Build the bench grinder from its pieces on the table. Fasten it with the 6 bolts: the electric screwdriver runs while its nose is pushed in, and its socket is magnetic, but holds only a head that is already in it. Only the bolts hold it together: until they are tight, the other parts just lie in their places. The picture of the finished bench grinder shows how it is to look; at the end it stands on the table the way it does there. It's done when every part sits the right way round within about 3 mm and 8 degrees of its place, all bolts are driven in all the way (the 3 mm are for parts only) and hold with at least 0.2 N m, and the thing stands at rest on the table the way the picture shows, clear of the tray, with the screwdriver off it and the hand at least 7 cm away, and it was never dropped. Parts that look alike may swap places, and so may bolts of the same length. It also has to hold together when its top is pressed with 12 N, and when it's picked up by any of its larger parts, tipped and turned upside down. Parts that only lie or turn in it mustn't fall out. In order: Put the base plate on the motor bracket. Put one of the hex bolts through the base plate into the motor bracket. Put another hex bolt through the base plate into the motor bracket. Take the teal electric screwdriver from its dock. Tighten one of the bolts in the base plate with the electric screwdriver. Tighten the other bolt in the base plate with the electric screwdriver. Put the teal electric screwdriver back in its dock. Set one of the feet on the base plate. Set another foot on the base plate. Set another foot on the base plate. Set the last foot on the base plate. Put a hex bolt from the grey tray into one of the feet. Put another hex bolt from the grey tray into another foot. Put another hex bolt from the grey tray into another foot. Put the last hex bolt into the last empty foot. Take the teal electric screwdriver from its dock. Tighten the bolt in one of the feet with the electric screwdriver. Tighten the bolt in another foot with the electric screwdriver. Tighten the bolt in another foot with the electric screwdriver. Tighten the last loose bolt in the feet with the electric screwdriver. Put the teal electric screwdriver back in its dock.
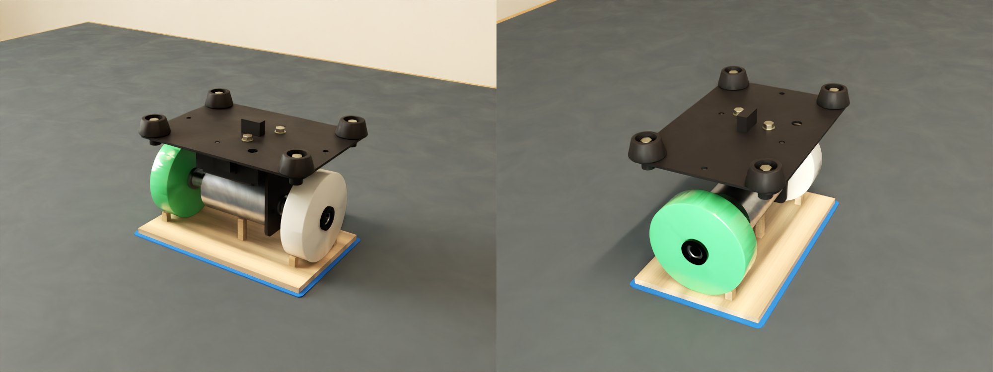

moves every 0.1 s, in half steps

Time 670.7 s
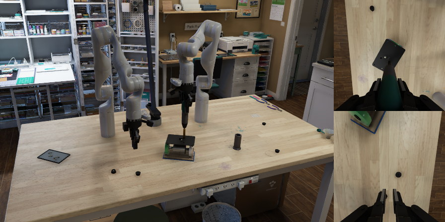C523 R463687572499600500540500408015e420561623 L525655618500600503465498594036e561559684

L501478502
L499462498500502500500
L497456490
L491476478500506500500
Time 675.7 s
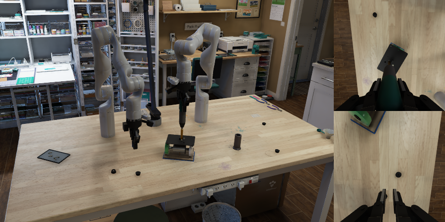C523 R463687572499600500540500408015e420561623 L521651611500600503468498595036e559562678

L500500500
L500502500
L500502500
L500502500
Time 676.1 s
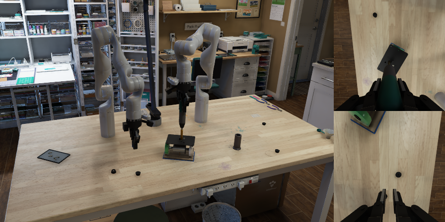C523 R463687572499600500540500408015e420561623 L521651611500600502468498595036e559562678

L500502500
L500502500
L500502500
hold
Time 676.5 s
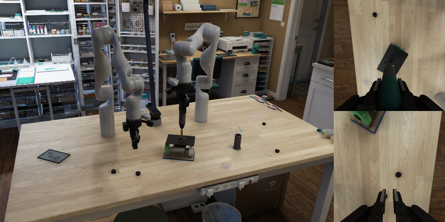C523 R463687572499600500540500408015e420561623 L521652611500600503468498595036e559562678

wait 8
L500502500
L500506500
L500510500
L500512500
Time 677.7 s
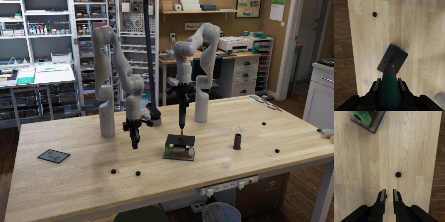C523 R463687572499600500540500408015e420561623 L521653611500600503468498595036e559562678

L500512500
hold
L500512500
hold
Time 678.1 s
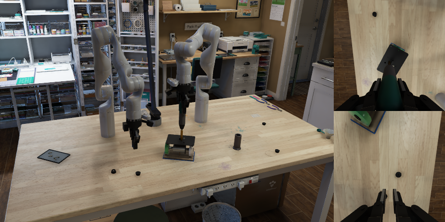C523 R463687572499600500540500408015e420561623 L521653611500600503468498595036e559562678

hold
L500510500
L500512500
hold
